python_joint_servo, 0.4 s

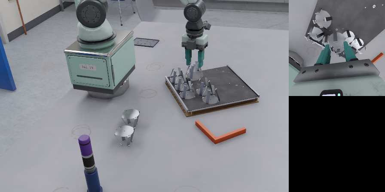R joints -21 36 -10 122 15 23 98, 392 58 145, 0 0 -100, 99 -17 0, 43. Camera 714 -1230 812, -34 78 -52, 93 36 -7
arm.servo_j([-0.371, 0.635, -0.181, 2.125, 0.266, 0.406, 1.719])
arm.gripper.move(0.043)

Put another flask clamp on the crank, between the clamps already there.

arm.servo_j([-0.406, 0.751, -0.155, 2.058, 0.302, 0.357, 1.752])
arm.gripper.move(0.033)
